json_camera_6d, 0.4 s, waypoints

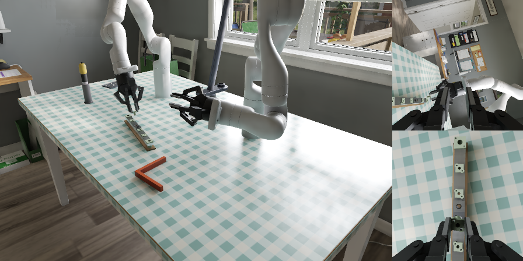R -267 -101 1253, 23 96 16, -87 28 -40, 19. L -60 -94 950, -91 -25 33, 16 -95 -27, 23. Camera 1339, -1 -90 -44
{"right": {"position": [-0.267, -0.101, 1.253], "rotation": [0.431, 0.041, -0.902, -0.872, 0.277, -0.404], "gripper": 0.019}, "left": {"position": [-0.060, -0.094, 0.950], "rotation": [-0.386, 0.192, -0.902, 0.165, -0.948, -0.272], "gripper": 0.023}}

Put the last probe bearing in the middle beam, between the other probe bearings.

{"right": {"position": [-0.267, -0.072, 1.276], "rotation": [0.536, 0.085, -0.840, -0.831, 0.227, -0.508], "gripper": 0.000}, "left": {"position": [-0.060, -0.094, 0.950], "rotation": [-0.385, 0.193, -0.903, 0.161, -0.949, -0.271], "gripper": 0.023}}
